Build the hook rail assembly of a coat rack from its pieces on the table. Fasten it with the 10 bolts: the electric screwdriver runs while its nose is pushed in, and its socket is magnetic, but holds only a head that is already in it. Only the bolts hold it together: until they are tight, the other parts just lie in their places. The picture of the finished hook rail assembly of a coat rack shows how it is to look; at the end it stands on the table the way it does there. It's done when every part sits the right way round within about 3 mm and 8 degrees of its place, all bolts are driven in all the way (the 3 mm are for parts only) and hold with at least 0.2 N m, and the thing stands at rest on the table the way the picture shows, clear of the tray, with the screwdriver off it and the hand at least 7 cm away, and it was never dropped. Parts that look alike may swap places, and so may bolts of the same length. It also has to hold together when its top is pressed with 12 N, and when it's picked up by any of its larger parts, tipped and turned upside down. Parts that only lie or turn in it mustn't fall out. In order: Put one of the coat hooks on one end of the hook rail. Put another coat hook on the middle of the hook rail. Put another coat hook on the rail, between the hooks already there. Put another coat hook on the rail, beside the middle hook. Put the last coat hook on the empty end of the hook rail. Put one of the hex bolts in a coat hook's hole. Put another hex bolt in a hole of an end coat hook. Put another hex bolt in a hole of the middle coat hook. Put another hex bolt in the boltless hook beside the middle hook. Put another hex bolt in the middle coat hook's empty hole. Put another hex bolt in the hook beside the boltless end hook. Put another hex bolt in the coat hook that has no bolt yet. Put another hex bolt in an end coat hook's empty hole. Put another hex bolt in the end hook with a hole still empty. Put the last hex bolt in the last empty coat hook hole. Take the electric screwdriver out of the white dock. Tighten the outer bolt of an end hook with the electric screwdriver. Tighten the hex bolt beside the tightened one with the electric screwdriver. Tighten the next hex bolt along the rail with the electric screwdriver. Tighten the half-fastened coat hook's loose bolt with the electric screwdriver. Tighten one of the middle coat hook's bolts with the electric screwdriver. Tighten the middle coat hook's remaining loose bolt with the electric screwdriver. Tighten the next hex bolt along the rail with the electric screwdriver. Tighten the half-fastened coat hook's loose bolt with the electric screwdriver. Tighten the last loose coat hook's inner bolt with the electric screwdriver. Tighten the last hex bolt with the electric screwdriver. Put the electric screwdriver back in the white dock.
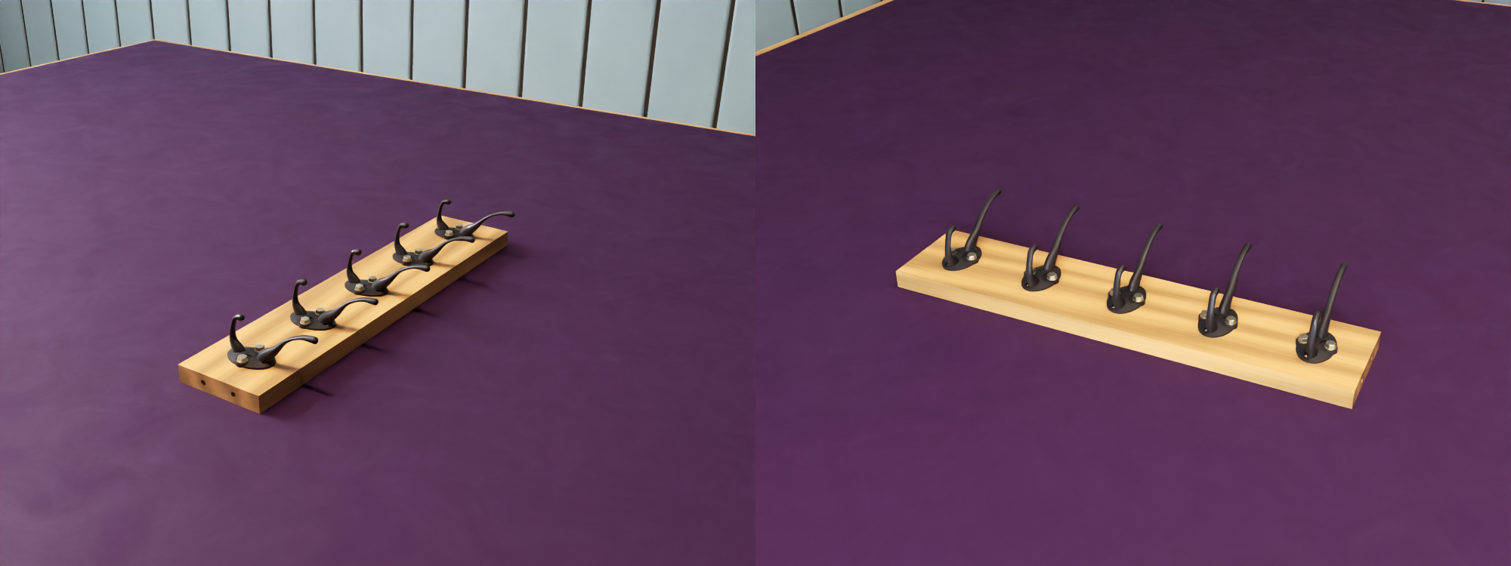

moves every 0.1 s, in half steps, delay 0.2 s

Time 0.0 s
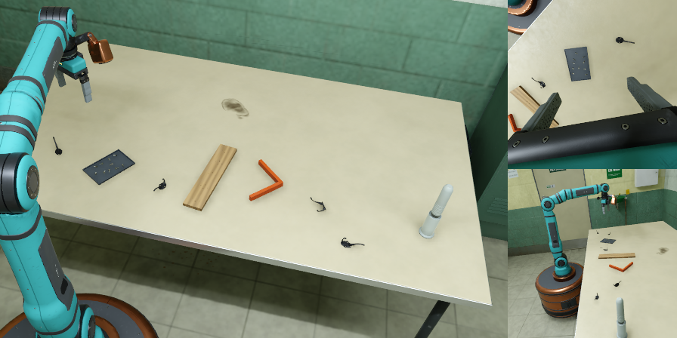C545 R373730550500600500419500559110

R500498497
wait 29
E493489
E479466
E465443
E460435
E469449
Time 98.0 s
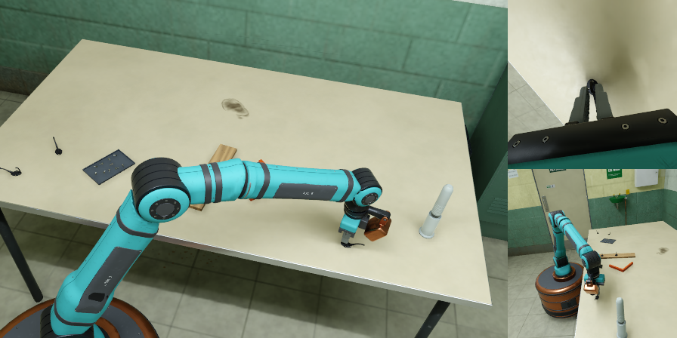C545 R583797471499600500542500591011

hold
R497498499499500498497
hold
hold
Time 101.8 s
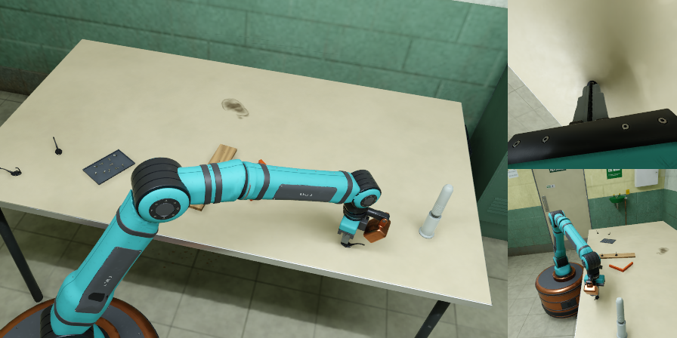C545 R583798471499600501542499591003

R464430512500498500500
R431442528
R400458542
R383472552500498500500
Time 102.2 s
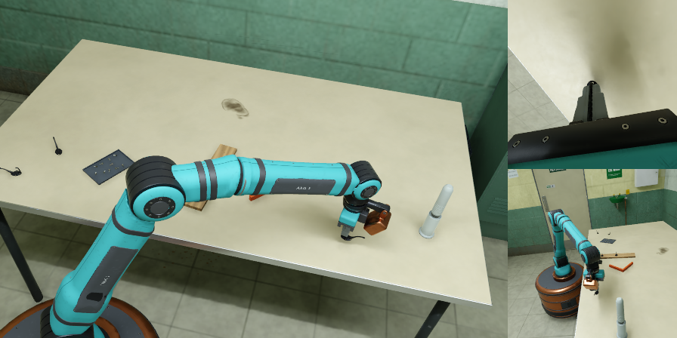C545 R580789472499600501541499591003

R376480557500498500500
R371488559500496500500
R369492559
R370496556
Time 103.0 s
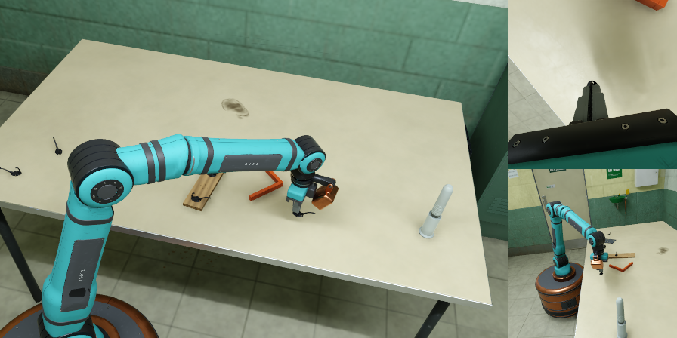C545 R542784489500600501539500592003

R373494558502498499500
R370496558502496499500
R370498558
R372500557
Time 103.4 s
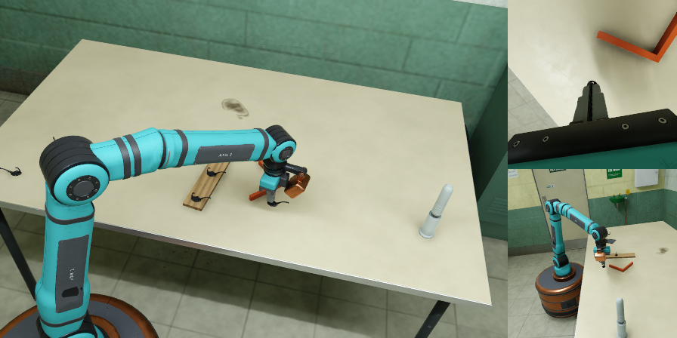C545 R523784499500600501538499593003

R373500555501498502500
R374502557501498502500
R372502557501496502500
R373502559
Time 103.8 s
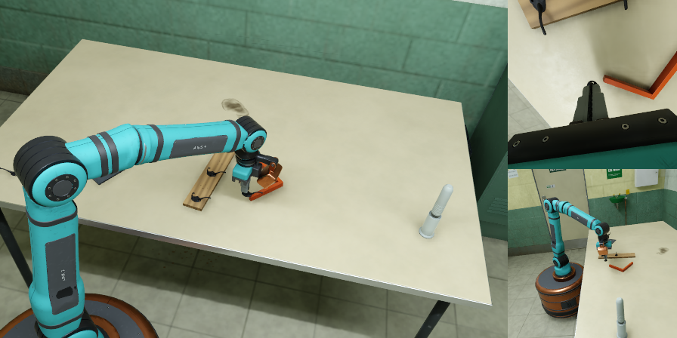C545 R503784508500600501536499593003

R378502556
R386502554
R402508546
R422514538
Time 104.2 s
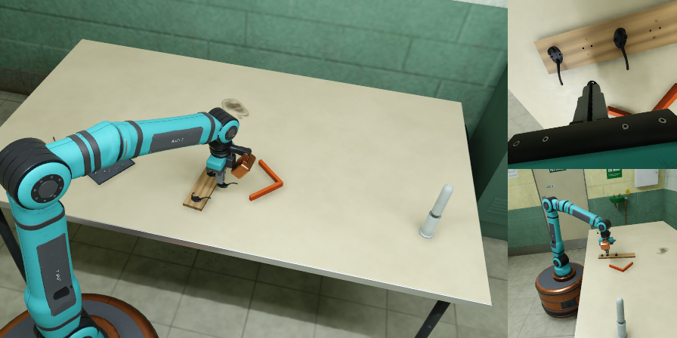C545 R483785517500600501535499594003

R445520525500498500500
R469522514
R487516505
hold
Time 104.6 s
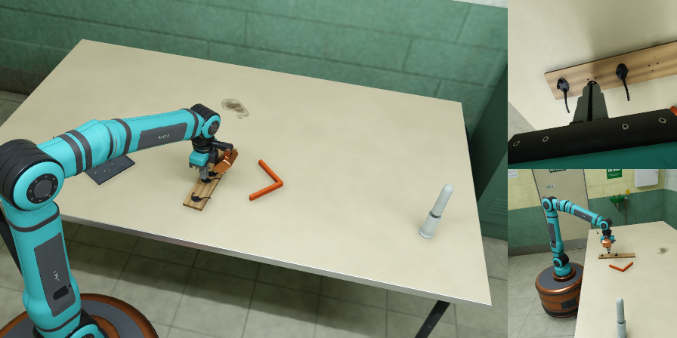C545 R471788523500600501534499594003

R499502498
hold
hold
hold
hold
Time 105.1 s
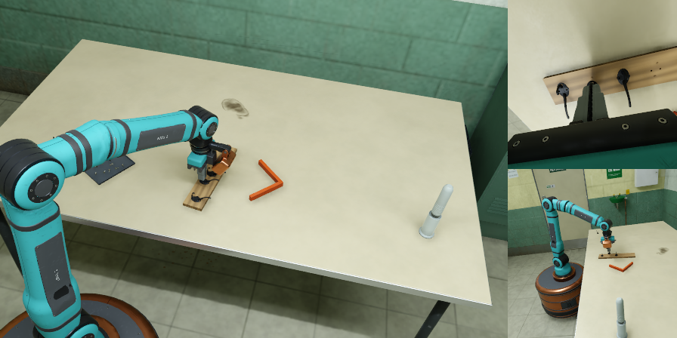C545 R470789523500600501534499594003

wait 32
R497500499
R497504499
R497508499
R497510499
R497514499
R497514499
R497516499
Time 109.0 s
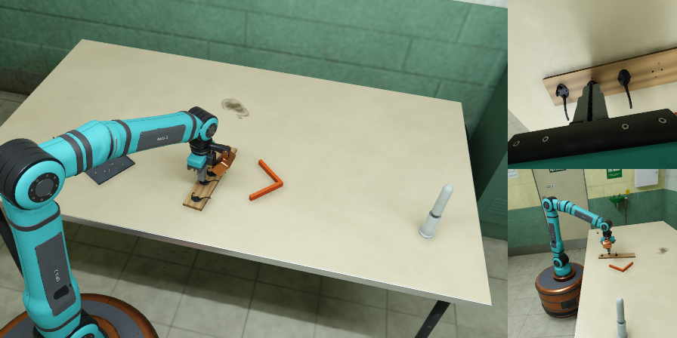C545 R470791523500600501534499594003

R497514499
R499512498
R499508498
R499506498
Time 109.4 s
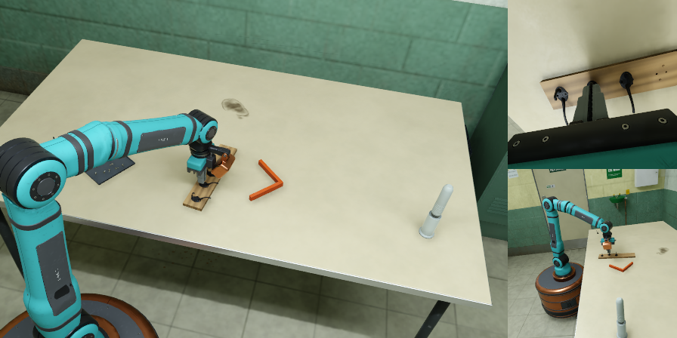C545 R469794523499600501534499594003

hold
hold
hold
hold
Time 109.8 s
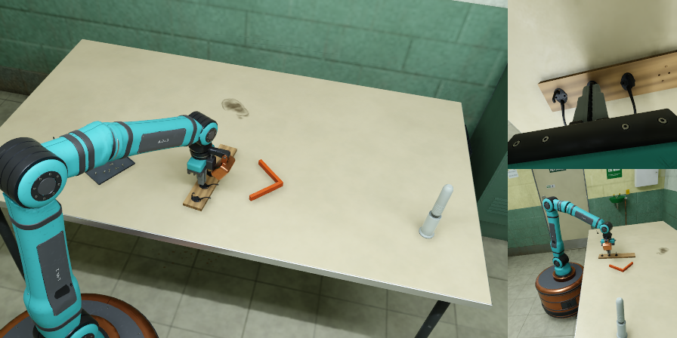C545 R470795523500600501534499594003

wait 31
R499500498502500499515
R499500498502500499508
hold
hold
hold
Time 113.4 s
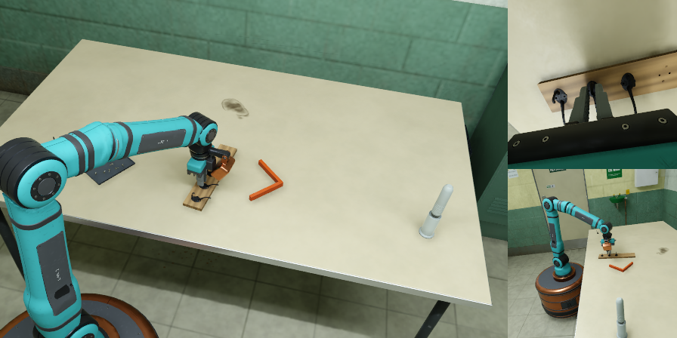C545 R470795523500600501534499594011

R498494501
R497488499
R497480499
R499474496
R499470498
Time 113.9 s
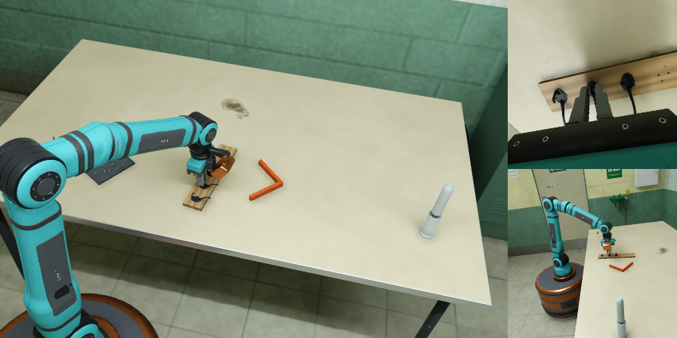C545 R469795523500600502534499594011

R501472497
R500476500
R500482500
R500488500
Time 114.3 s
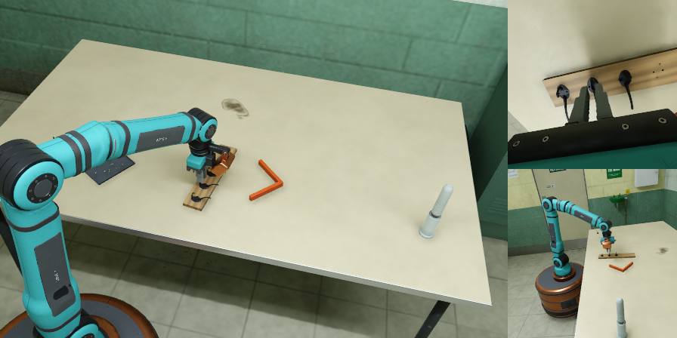C545 R469791523500600502534498594011

hold
hold
hold
hold
hold
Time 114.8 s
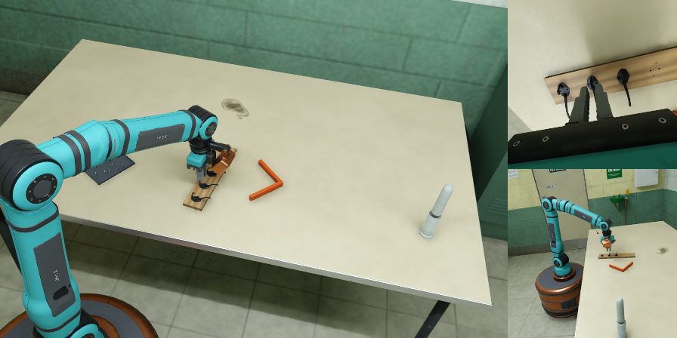C545 R470789523500600502534499594011

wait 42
R490494502500498500500
R476492504500494500500
R455490512500484500500
R436492516500474500500
R415492524500460500500
R396494528500450500500
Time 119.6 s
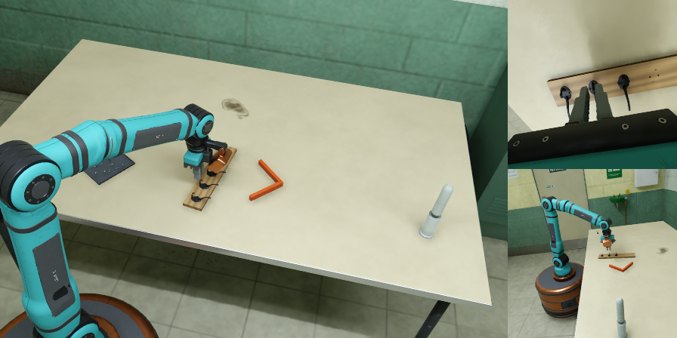C545 R466788524500600501529499596011

R382496532500442500500
R375498530500436500500
R374498530500434502500
R376498531500430502500
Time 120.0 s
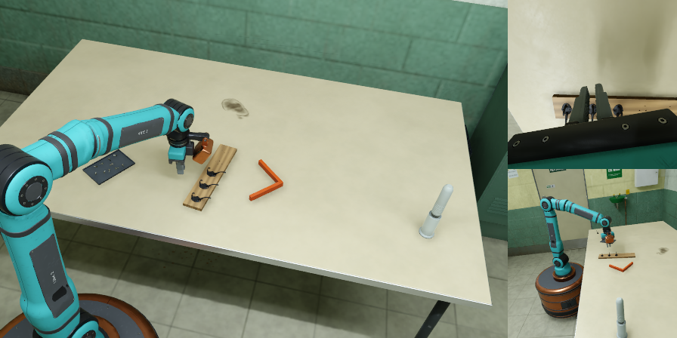C545 R450788529500600501503499600011

R380498532500430502500
R384498532500428502500
R384496530500428500500
R383498528502426501500
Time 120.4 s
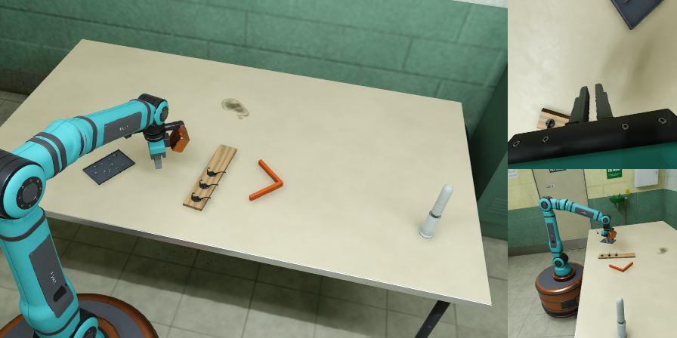C545 R431788534500600500466500594011

R381498527502426501500
R382498529501426503500
R384496531499426502500
R384496533499426501500
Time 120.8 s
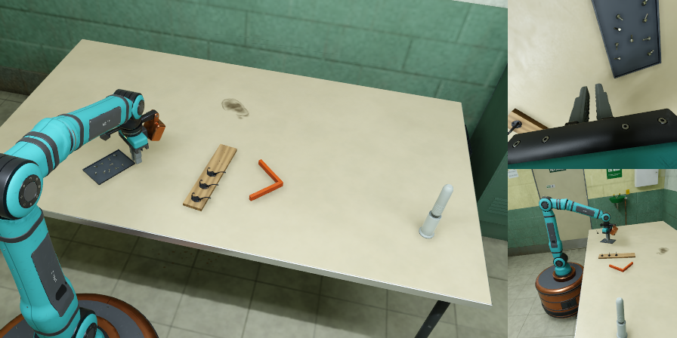C545 R412788539501600500432500573011

R384496531501426502500
R384496530501426502500
R385496530501428502500
R385496530501428502500
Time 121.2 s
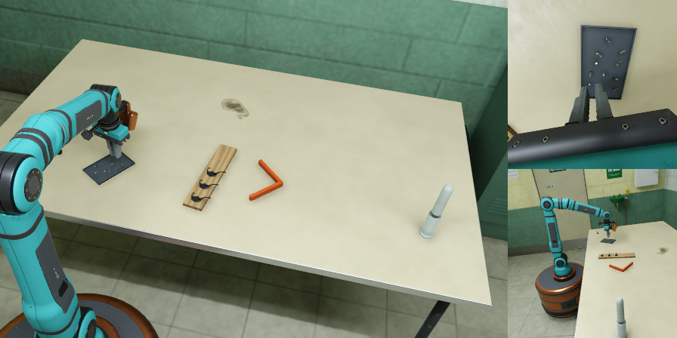C545 R394787544501600500408501540011

R384496532499430502500
R382496533500432502500
R380496535500434502500
R377498534500436502500
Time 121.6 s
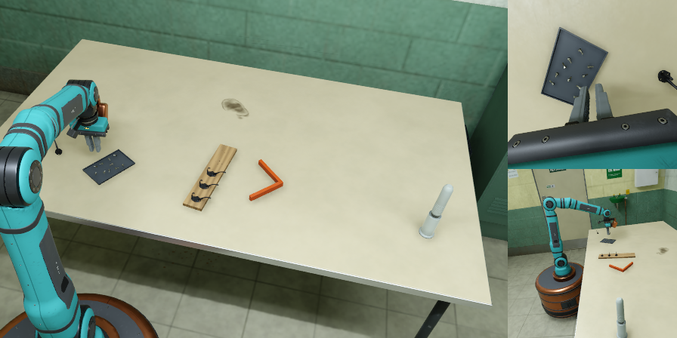C545 R376787549501600500400501502011

R380500531500440502500
R386500529500446502500
R402500524500456500500
R418498521500466500500
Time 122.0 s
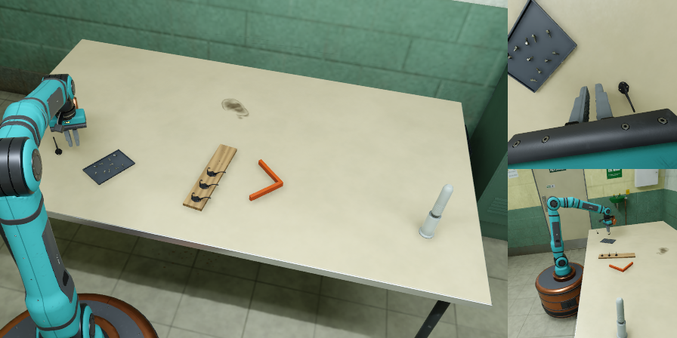C545 R357787555501600500405501468011

R441498515500478500500
R460498509
R478496504501496503500
hold
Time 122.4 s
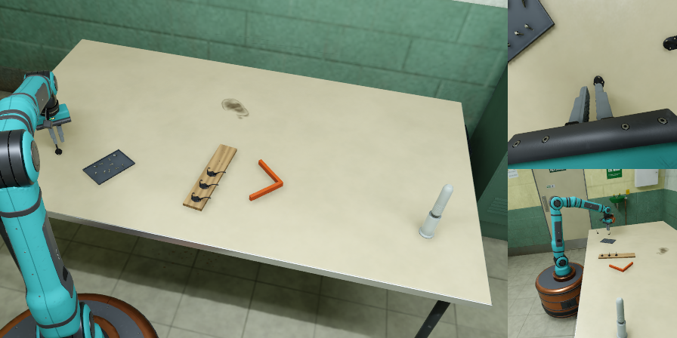C545 R344787558502600500413501451011

hold
R498498499
hold
hold
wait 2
